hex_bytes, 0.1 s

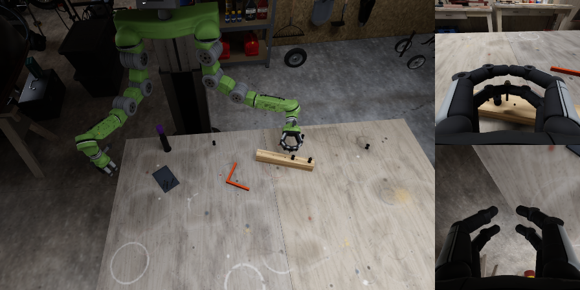R -641 1149 692, -1 100 0, 89 1 -46, 28, tips 18 -22 147, 18 22 147, -18 22 147, -18 -22 147. L 306 1146 773, -13 27 -96, -99 0 13, 0, tips 18 8 130, 18 -5 130, -18 -7 131, -18 8 130. Base. Camera 1286, -5 81 58, 100 7 0

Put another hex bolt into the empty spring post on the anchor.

800800800800800800C678008008008008008008008008008008008007FE7BA818800800800FFF800800800800800800800800800800800800800800800
